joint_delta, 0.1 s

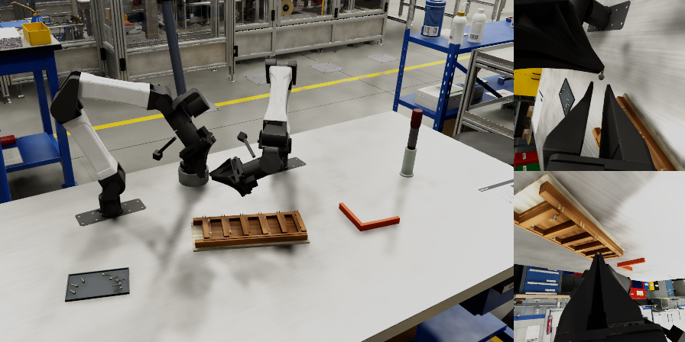R joints 70 -23 126 43 109 14, 193 -66 130, 49 38 -79, -73 67 -12, 2. L joints 38 12 117 24 27 47, 220 -35 133, -38 -83 -40, -10 47 -88, 15. Camera 1417 -640 873, -75 47 -48, 52 85 2

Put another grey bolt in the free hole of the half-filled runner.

R500500500500500500498 L500497505499500500500
